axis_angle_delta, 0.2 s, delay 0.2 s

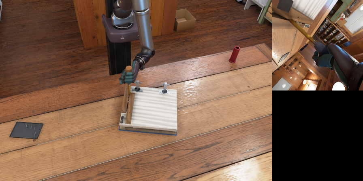R 499 -154 214, 0 -100 -6, 97 1 -22, 0, tips 35 63 103, 20 37 69, 5 35 70, -9 28 69, -21 27 69. Base. Camera 1362 -338 1087, -64 21 -74, 31 95 1

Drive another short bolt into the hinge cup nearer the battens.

position: -0.1 0.0 0.3; rotation: -0.87 0.49 0.05 0.2; thumb: -0.1 0.2 -0.1; index: 0.1 0.7 -1.3; middle: -0.1 0.8 -1.4; ring: -0.2 1.4 -2.0; little: -0.2 1.3 -2.2
base: 0.0 0.0 0.0
